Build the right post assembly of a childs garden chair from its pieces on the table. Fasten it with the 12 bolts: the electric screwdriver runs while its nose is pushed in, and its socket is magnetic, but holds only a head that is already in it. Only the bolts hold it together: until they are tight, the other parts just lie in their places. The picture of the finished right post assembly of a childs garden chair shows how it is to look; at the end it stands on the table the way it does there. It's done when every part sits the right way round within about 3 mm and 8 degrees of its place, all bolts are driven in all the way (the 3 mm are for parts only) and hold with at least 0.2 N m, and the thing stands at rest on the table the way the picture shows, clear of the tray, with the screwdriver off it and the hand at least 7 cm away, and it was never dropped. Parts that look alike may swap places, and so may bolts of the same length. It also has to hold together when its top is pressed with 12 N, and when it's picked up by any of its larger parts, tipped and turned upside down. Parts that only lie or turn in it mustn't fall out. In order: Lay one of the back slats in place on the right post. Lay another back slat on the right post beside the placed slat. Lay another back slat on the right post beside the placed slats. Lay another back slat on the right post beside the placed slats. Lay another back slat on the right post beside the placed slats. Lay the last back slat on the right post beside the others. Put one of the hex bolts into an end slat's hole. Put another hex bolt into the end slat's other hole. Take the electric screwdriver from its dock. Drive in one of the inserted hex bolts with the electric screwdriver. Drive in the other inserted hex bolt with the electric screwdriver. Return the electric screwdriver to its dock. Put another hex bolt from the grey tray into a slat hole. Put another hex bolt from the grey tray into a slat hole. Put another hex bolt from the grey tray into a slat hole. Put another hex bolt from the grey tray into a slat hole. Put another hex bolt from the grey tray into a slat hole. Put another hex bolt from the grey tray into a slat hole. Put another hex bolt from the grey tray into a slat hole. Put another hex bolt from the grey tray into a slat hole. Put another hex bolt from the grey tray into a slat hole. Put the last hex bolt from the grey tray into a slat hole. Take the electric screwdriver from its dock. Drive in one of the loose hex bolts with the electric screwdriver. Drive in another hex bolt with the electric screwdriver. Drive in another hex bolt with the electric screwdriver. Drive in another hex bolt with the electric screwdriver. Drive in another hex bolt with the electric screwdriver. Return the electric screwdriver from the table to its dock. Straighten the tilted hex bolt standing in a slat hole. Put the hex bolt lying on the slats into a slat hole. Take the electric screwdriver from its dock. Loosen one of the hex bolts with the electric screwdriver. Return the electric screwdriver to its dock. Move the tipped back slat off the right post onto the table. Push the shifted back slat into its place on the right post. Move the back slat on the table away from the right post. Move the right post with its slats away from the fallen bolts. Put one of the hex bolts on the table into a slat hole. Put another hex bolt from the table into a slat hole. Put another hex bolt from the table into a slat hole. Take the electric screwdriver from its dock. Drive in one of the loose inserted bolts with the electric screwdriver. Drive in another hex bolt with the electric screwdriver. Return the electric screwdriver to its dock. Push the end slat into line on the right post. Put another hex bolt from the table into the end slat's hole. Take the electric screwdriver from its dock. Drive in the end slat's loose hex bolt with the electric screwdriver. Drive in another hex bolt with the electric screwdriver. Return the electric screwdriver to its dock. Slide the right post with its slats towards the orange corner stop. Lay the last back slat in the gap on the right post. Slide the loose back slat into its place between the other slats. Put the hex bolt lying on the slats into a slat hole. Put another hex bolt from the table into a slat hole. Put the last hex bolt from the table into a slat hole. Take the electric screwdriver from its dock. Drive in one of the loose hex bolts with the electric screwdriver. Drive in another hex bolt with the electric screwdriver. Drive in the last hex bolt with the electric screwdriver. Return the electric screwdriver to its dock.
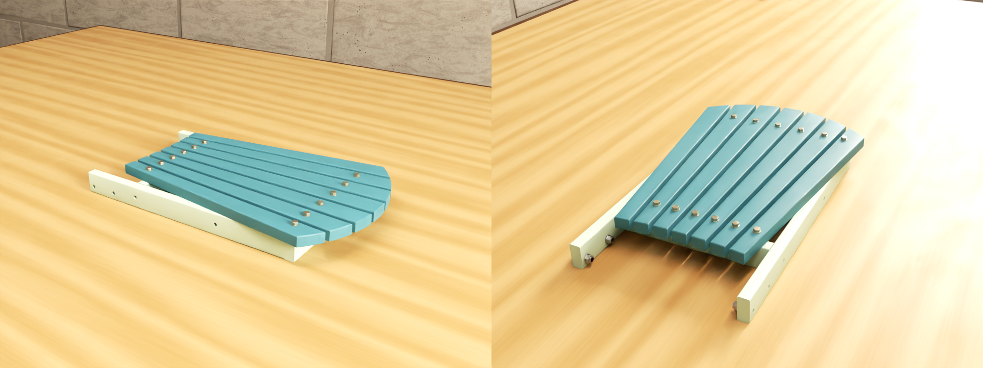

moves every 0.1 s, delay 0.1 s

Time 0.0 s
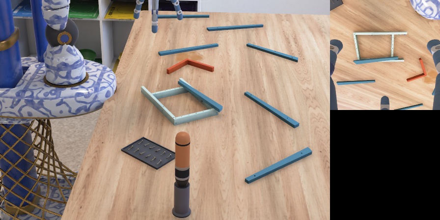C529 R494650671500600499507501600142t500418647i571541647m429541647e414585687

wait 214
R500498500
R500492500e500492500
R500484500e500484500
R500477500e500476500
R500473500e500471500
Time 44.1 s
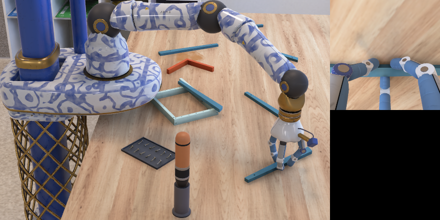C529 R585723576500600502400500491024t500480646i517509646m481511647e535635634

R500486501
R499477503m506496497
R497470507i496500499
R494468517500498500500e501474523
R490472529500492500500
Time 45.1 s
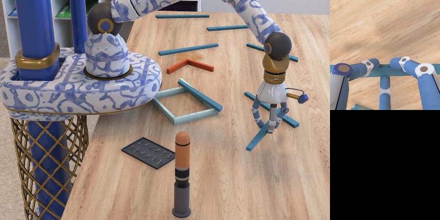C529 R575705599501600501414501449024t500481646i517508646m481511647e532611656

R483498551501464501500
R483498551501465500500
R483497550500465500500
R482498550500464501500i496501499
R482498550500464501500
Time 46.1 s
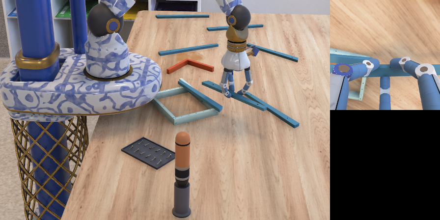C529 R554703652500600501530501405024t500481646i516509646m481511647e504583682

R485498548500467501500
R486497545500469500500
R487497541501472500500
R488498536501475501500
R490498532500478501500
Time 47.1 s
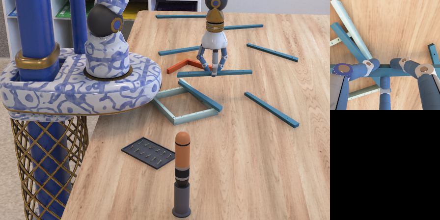C529 R542701686499600500590501457023t500481646i516509646m481511647e490576688

hold
R500500500
hold
hold
hold
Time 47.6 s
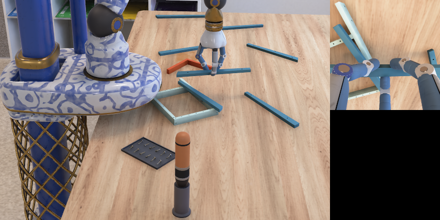C529 R541701687499600500591501459023t500481646i516509646m481511647e489576687

hold
B499504500
B496511500
B493518500
B491523500
B489528500
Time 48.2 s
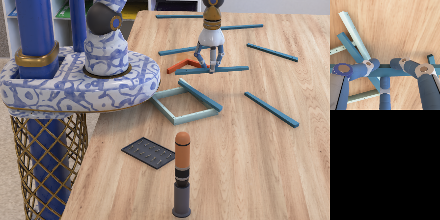C529 R540701692499600501591501459023t500481646i516509646m481511647e488576692

B488533500
B486537500
B485540500
B485541500
B485542500
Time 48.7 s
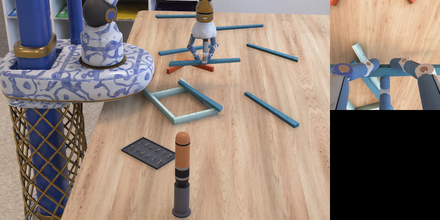C529 R534701711499600501591501459023t500481646i516509646m481511647e483576709

B485540500
B486538500
B487535500
B488531500
B490525500
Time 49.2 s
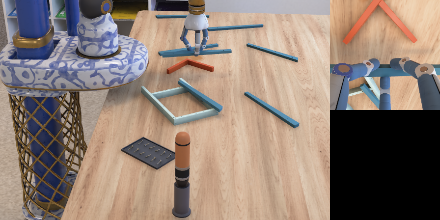C529 R528701733499600500591501459023t500481646i516509646m481511647e476576733

B493519500
B496512500
B498506500
hold
hold
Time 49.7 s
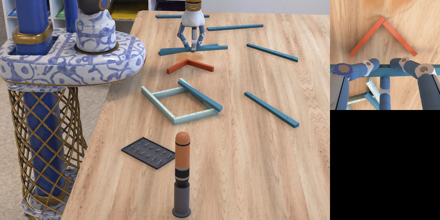C529 R526701738499600500591501459023t500481646i516509646m481511647e474576739

hold
hold
hold
hold
hold
hold
hold
hold
hold
hold
hold
hold
R499500500
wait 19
R500506500
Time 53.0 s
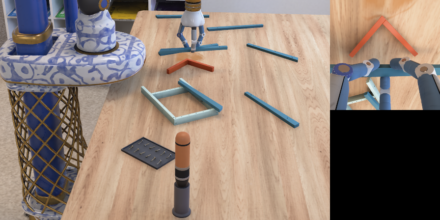C529 R526701738499600501591501459023t500481646i516509646m481511647e474576739

R500514499
R500520499
R500523499
R500523499
R500521498
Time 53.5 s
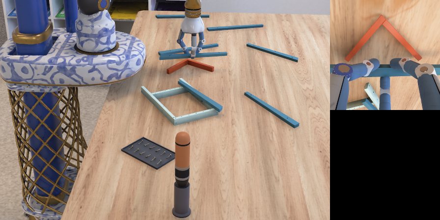C529 R526710738499600500591501459023t500481646i516509646m481511647e481581741

R500517499
R500514499
R500510499
R500508500t500501500i497501499m506497498
R500505501i499500500m502499499
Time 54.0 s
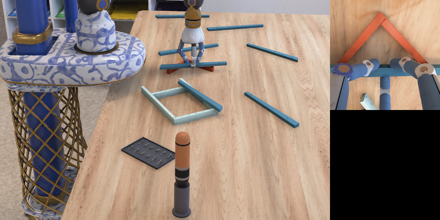C529 R526718738499600500591501459023t500481646i516509646m481511647e487585742

R500502501t500499500i501500500m499500500
Ri501501500m499501500
Rt500498500i502502500m499501500
Rt500497500i503502500m499501500
Rt500495500i504503500m497502500
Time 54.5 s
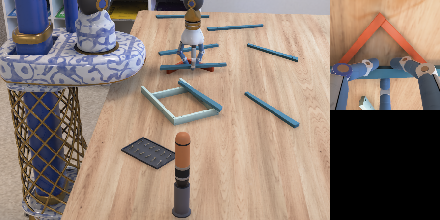C529 R526719738499600501591501459028t500479646i518510646m479512647e487585742

hold
Rt500497500i503502500
Rm500500499
Ri502501501
R500499500t500497501i503502501m499501500
R500497500506500500500t500495500i505503500m496502500
R500494499513500501500t500497500i502502500m498501500
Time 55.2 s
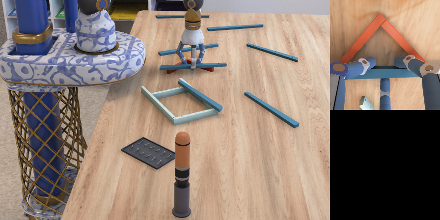C529 R526719738499600501591501459038t500473647i523513646m477514647e488585740

R501493496517500501500t500495500i504503500m496502500
R501495496519500501500
R500499496520500501500
R500502495521500502500
R501504496520500501500i501500500e517513457
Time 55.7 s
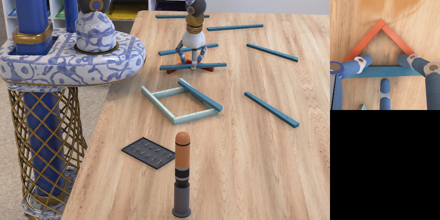C529 R526717738496595531591517462049t500467647i528516646m472516647e496584715

R501504497518500501500m499500500
R500504499515500501500
R500503501512500501500
R500502504508500500500
R500500507
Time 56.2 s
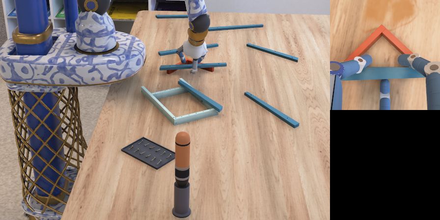C529 R526719738493584554590529468050t500467647i529516646m471516647e503590702

R499499507
R499498506
R500497504
R500495502
R499493501
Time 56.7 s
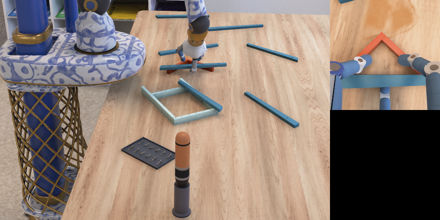C529 R526718741493583556590529468050t500467647i529516646m471516647e502590703

R499492502
R500492502
R500493502
R500494503
R500495504
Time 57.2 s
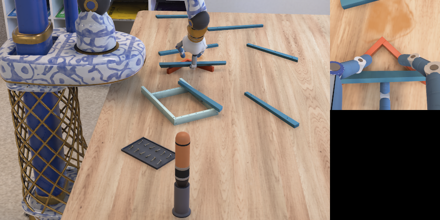C529 R526714742493583556590529468050t500467647i529516646m471516647e499587704

R500497505
R500499504
R500503502
R500507500
R500509498
